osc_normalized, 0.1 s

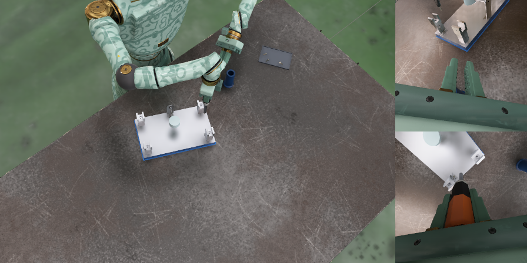R 549 -96 272, 0 0 -100, -55 84 0, 30. L 423 103 139, 37 -78 -50, -87 -11 -48, 13. Base. Camera 1129 -754 1795, -29 31 -90, 65 76 6

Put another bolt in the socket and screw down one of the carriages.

[0.101, -0.030, -0.017, 0.000, 0.000, 0.000, 0.99, 0.047, 0.140, -0.002, 0.160, -0.102, -0.056, 0.76, 0.000, 0.000, 0.000]
